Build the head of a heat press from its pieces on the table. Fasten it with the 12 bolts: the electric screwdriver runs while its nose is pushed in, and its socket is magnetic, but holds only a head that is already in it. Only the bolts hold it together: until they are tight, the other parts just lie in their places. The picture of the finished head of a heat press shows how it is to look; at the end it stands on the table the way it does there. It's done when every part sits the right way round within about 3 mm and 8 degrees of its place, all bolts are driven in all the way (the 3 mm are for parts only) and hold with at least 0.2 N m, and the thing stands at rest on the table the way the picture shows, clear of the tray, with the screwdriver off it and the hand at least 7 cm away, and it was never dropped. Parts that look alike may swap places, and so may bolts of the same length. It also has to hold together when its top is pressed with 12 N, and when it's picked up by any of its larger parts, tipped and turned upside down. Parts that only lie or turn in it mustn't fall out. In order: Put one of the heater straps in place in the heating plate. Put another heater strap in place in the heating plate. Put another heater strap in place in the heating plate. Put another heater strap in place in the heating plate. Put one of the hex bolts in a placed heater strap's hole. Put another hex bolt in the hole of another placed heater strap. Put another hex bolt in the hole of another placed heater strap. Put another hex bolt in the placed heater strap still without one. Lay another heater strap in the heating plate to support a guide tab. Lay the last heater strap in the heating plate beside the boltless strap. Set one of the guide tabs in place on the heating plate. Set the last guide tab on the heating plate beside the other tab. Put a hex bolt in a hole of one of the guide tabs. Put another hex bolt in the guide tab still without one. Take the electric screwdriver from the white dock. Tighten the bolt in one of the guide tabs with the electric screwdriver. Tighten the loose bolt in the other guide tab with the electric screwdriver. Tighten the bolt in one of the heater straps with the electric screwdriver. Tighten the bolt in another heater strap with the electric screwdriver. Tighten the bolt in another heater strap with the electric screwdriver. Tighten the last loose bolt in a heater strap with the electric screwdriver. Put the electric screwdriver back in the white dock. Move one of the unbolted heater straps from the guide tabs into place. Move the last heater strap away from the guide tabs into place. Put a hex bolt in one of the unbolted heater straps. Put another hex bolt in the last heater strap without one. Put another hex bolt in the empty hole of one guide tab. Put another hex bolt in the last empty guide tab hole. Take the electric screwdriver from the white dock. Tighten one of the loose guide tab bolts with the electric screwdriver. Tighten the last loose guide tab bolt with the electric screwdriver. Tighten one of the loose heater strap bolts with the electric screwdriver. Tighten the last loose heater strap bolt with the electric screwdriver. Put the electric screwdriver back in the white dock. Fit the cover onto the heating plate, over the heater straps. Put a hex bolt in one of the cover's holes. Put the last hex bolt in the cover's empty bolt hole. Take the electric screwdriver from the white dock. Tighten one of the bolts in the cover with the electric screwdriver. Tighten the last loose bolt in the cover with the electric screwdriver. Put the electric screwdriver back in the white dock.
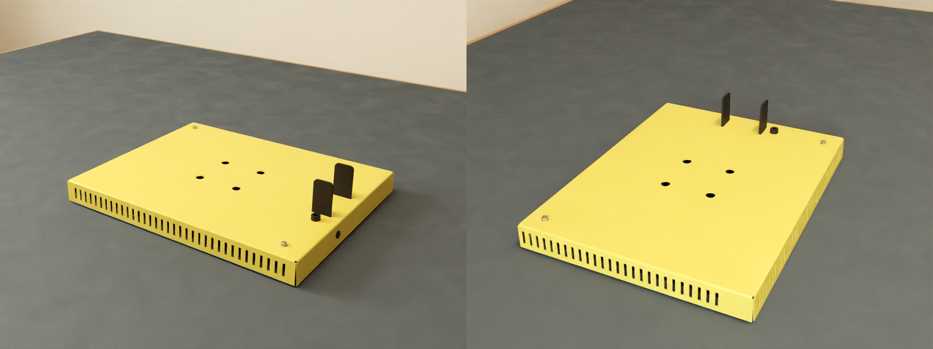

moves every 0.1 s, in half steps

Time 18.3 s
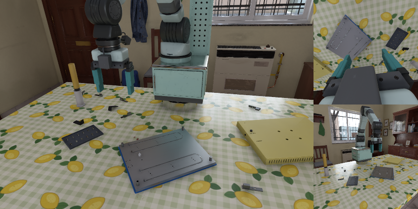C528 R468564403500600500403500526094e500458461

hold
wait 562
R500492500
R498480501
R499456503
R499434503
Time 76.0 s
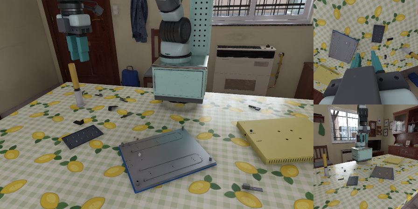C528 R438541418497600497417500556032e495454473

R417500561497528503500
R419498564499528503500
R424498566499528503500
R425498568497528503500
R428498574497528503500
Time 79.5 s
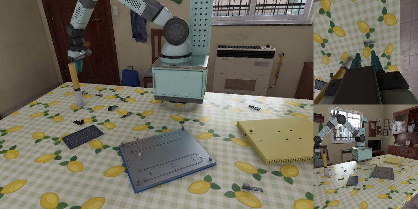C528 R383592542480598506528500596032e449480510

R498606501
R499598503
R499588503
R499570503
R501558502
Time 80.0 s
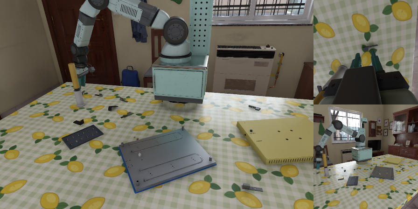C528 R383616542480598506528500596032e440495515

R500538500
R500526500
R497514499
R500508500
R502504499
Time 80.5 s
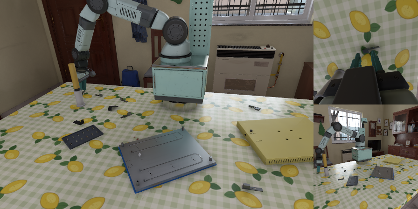C528 R382622542480598506528500596032e438499517

hold
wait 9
R500502500
R500504500
R500510500
R500514500
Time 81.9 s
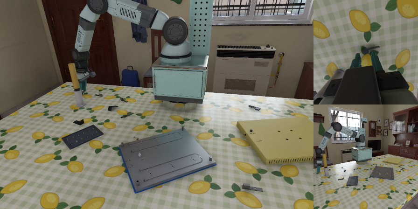C528 R383623542480598506528500596032e438500517

R502518499
R502518499
R503516501
R501512502
R500508500
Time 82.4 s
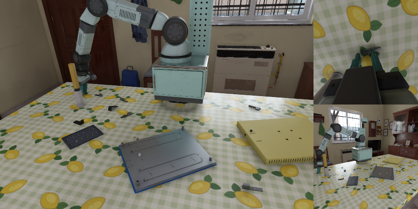C528 R383627542480598506528500596032e437503518

hold
R500502500500502500500
R498502501500502500468
hold
R500500500
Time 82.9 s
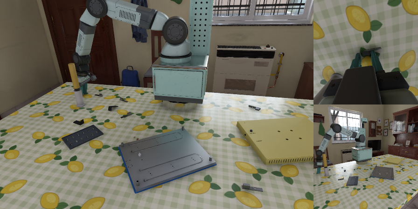C528 R383628542480598506529500596032e437504518

hold
hold
hold
hold
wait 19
R500498500
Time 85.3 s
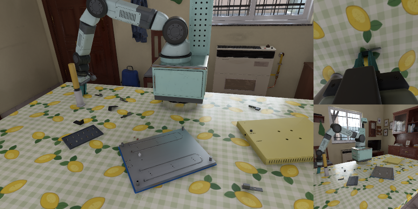C528 R383628542480598506529500596017e437504518

R500494500
R500488500
R500478500
R500466500
R500446500
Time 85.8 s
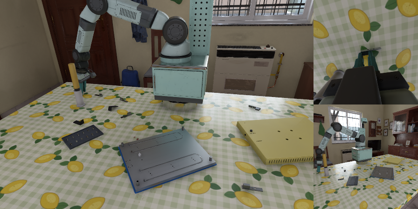C528 R383623542480598506529500596017e438500517

R500426500
R502408499
R500396500
R499390503
R497382503
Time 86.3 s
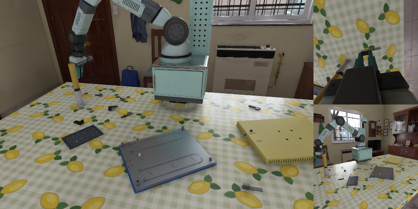C528 R383597542480598506529500596017e446484513

R501386502
R500386500
R500390500
R499388498
R499392492499498498500e538462481
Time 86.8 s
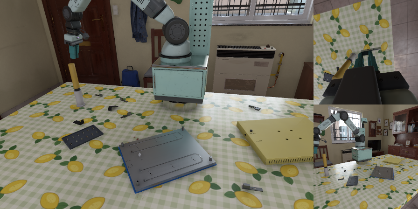C528 R383568542480598506529500596017e457470508

R499404478497498497500
R500420456494496496500
R502446429489494496500
R502468401486490493500
R503488383483488492500
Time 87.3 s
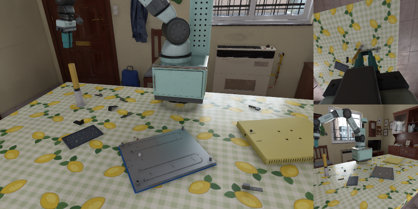C528 R383553525484599497524507597017e464464503

R509500376484488489500
R515502371484488488500
R521502375483488486500
R524502376483488486500
R529502378485488485500
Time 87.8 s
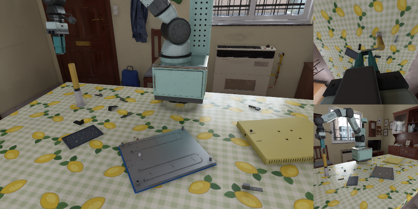C528 R387553496495598483516518597017e465464496

R536500379486486484500
R542500383487486481500
R546498388489488481500
R551498392489488481500
R556496394492488482500
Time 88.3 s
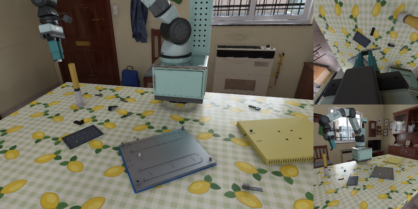C528 R399553464514595473507527596017e466465488

R560498399494486481500
R567500400493486479500
R572502405495488478500
R576498410497488479500
R580498414497486479500
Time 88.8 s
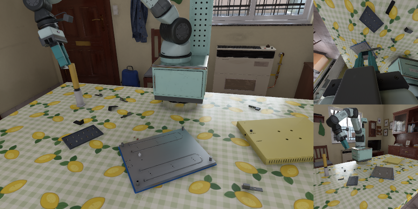C528 R415553442532590472502529596017e468466480

R583498420499486478500
R583498426501486478500
R588496428501486478500
R590496432503486477500
R593494437506486478500
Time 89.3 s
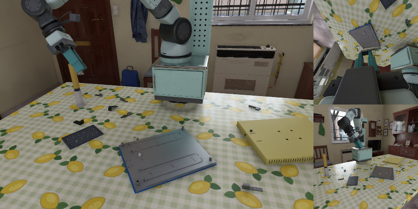C528 R439552421554582479495528596017e471468471

R596496440506484478500
R597498448506484480500
R598500454508484479500
R600498458511484480500
R598498463511484480500
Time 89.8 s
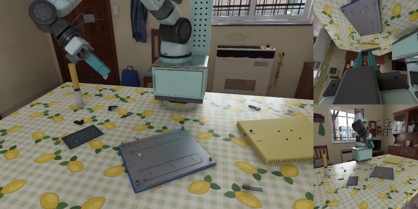C528 R462551410568572492487524596017e476470463

R600496464513484481500
R601496471513484481500
R602494479514484483500
R603494485516482482500
R604494487517482484500
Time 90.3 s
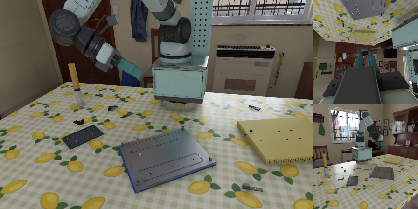C528 R488550403579560511476514596017e482472454

R602494492518482486500
R600496498518482486500
R590502500519482487500
R581514501517484488500
R564532502514488492500
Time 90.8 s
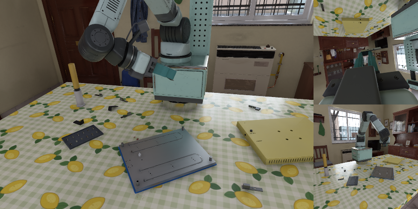C528 R514551402582546534461502592017e489476445

R543556503508492494500
R523578503505496498500
R512596501
R502602499500500500500
R497604499
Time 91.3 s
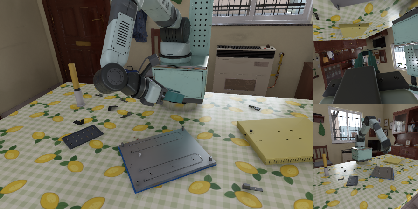C528 R519573402582543538458500591017e488488436

R497606499
R498606501
R499610503
R500606500
R500602500
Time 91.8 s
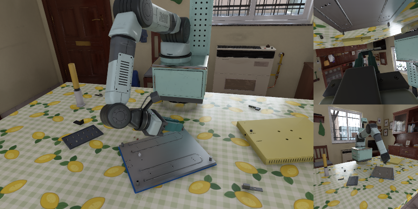C528 R518597402582543538458500591017e485508429

R499596503
R499582503
R500562500
R502544499
R501530497
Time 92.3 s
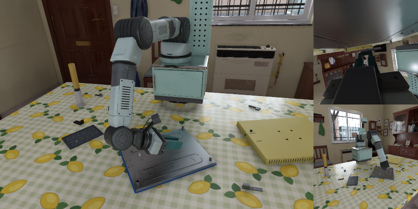C528 R518617403582543538458500591017e484524426

R501518497
R501512497
hold
hold
R500500500
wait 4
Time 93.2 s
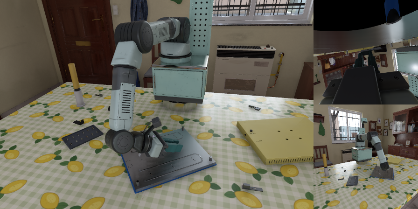C528 R518619402582543538458500591017e484527425

R500504500
R500506500
R500508500
R500508500
R500508500
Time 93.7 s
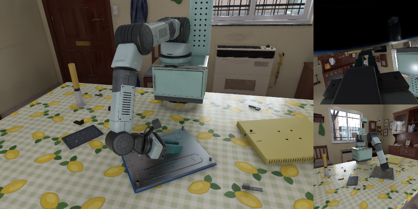C528 R518621402582543538458500591017e484529425

R499508498
hold
R500500500
hold
hold
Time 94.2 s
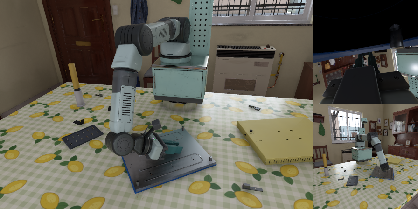C528 R518621402582543538458500591017e484529425

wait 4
R500500500500500500515
R500500500500500500511
hold
hold
hold
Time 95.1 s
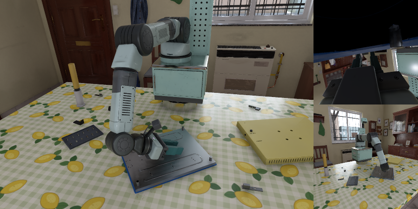C528 R518621402582543538458500591028e484529425

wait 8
R500498500
R502494499
R502488499
R502482499
R499480498493496503500
R498480501483490505492
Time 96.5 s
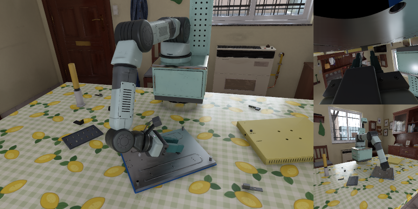C528 R519618402581545537458501591028e484525425

R498484501463480510500
R499488503446468515500
R498494501431454522500
R498498501424442527500
R497498499423432530500
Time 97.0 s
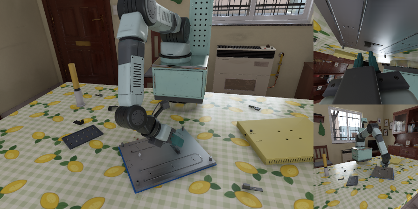C528 R518616403565569533434529569020e489505428

R497496499429428532500
R497494497435422535500
R496494495442418541500
R494496496452422541500
R497496497464430538500
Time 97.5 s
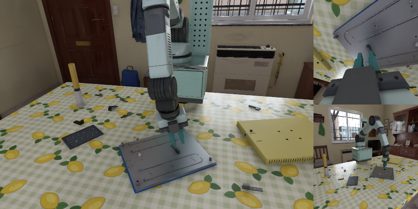C528 R518615402522597513403523494020e505485433

R497502497476448530500
R499510498485466520500
R498516501492482512500
R501518502
R500514500
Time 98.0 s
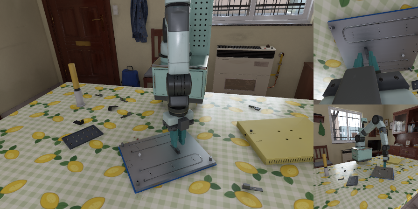C528 R517618402500600500409500458020e518483432

R499510498
hold
R500502500
hold
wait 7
R500502500
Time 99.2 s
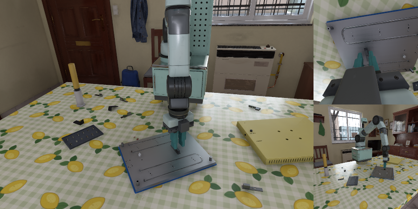C528 R517619402500600500409500458020e518484431

R500506500
R499512498
R499518498
R499520498
R500518500
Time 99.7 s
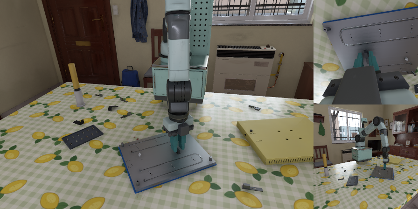C528 R517622402500600500409500458020e518487429

R500514500
R499508498
R499506498
hold
hold
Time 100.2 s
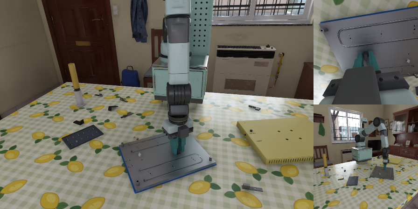C528 R517625401500600500409500458020e518489428

R500500500500500500480
hold
hold
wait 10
R500498500
R501494502
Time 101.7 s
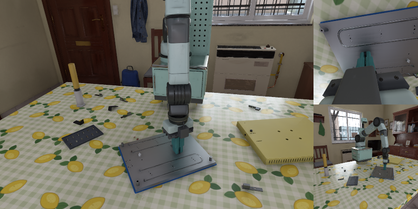C528 R517625401500600500409500458007e518489428

R501490502
R499486498
R497482488
R497478477
R492478458500504500500
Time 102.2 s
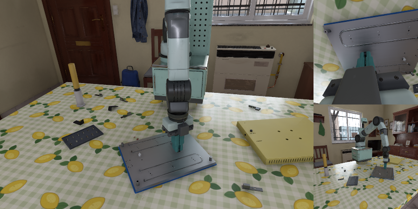C528 R517621399500600500409500458007e518486430

R488480438
R486488428500506500500
R487494427500506500500
R489504441
R493512459
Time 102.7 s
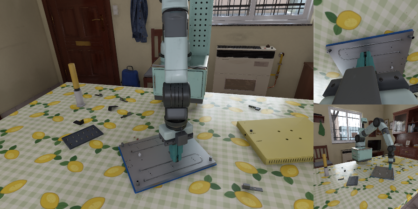C528 R514618383500600501407500462007e516491427

R497518479
R499520494
R498516501
R498510501500502500500
hold
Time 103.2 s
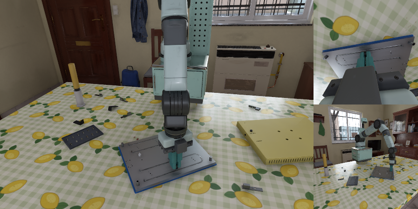C528 R513622380500600500407500463007e516495425

R500502500
hold
hold
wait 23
R499504498
R499506498
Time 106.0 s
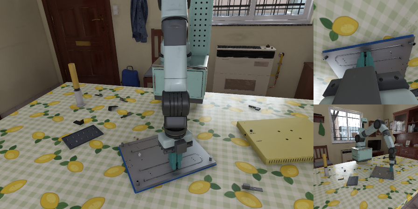C528 R513623380500600500407500463007e516496425

R499508498
R499508498
R500506500
R500504500
R500504500
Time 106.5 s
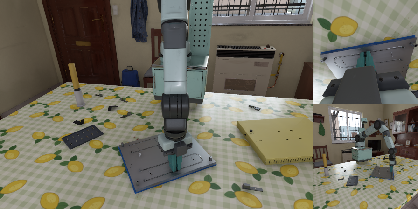C528 R513624380500600500407500463007e515497424

hold
hold
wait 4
R500502500500498500514
R500502500500498500508
R500500500
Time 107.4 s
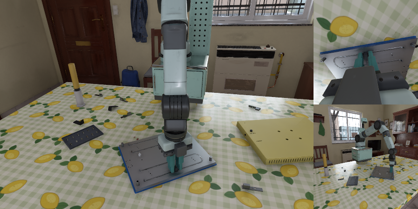C528 R513625380500600500407500462021e515498424

hold
hold
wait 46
R500498500
R500496500
R500490500
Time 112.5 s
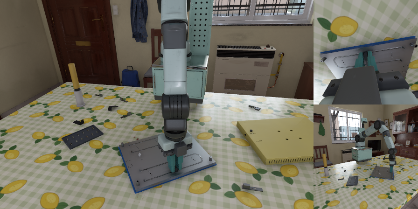C528 R513624380500600500407500462015e515497424

R500484500
R507476501500498500500
R519470505500494500517
R546468506499486498500
R574470509498476496500
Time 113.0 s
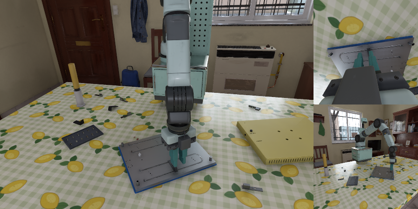C528 R517618381501600500409500458027e517492427

R597472512498468496500
R609474519498462496500
R612478525498460496500
R612480531498460496500
R609482539498460496500
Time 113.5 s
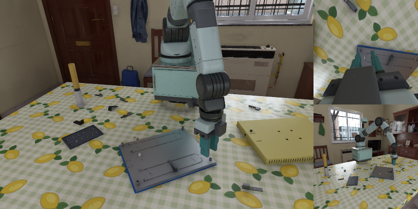C528 R543612386504600499427502432032e529485430

R607484544500458496500
R605488550500458496500
R605492554500458496500
R603494559498458495500
R593498562498458496500
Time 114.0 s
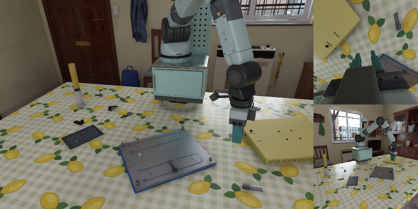C528 R568609397507600500454503412032e541482435

R591498567500458496500
R586498571500460496500
R584498577499460494500
R580500578499460494500
R576502582500458496500
